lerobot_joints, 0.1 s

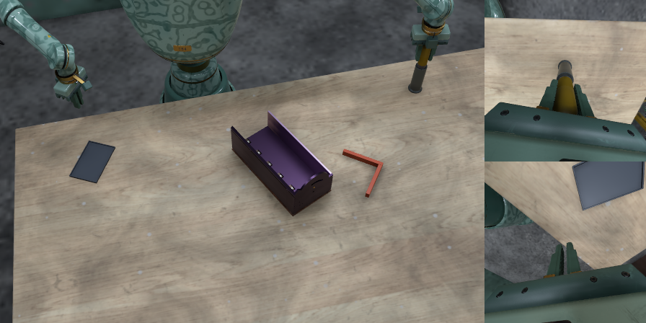R joints 66 75 -88 127 -139 87 -41, 331 -330 114, 0 0 -100, 94 -34 0, 7. L joints 83 103 -113 51 138 -77 -34, 129 794 153, 0 1 -100, -5 100 1, 30. Torso joints 352. Base. Camera 1626 326 1621, -58 -6 -81, -6 100 -3
{"right_j1.pos": 65.5, "right_j2.pos": 75.5, "right_j3.pos": -87.8, "right_j4.pos": 126.7, "right_j5.pos": -138.5, "right_j6.pos": 86.9, "right_j7.pos": -40.6, "right_grip.pos": 7, "left_j1.pos": 83.4, "left_j2.pos": 103.4, "left_j3.pos": -113.1, "left_j4.pos": 51.3, "left_j5.pos": 138.1, "left_j6.pos": -76.6, "left_j7.pos": -34.1, "left_grip.pos": 28, "t1.pos": 351.7, "forward.pos": 0.0, "left.pos": 0.0, "turn_left.pos": 0.0}

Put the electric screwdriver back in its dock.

{"right_j1.pos": 65.6, "right_j2.pos": 75.4, "right_j3.pos": -87.8, "right_j4.pos": 126.8, "right_j5.pos": -138.6, "right_j6.pos": 87.0, "right_j7.pos": -40.5, "right_grip.pos": 8, "left_j1.pos": 83.3, "left_j2.pos": 103.2, "left_j3.pos": -113.5, "left_j4.pos": 51.1, "left_j5.pos": 138.0, "left_j6.pos": -76.5, "left_j7.pos": -34.1, "left_grip.pos": 0, "t1.pos": 351.6, "forward.pos": 0.0, "left.pos": 0.0, "turn_left.pos": 0.0}
